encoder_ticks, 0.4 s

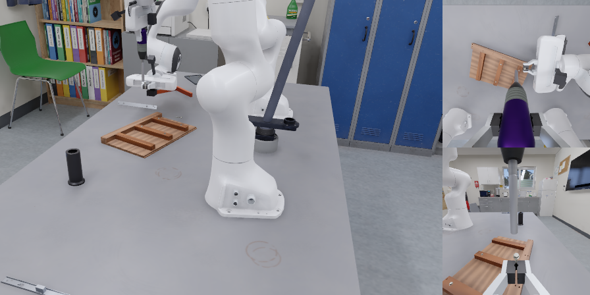R joints -20 32 26 136 89 79 14, 482 -109 144, -1 100 4, 100 1 0, 2. L joints 24 10 23 106 -3 66 48, 477 -72 342, -2 0 -100, 0 -100 0, 35. Camera -71 1325 632, 15 -89 -44, -98 -19 5
1818,2413,2339,3596,3057,2950,2213,2,2323,2156,2310,3250,2011,2800,2597,35

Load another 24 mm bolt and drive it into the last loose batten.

1839,2422,2360,3592,3096,2932,2202,3,2323,2156,2310,3249,2011,2801,2597,0
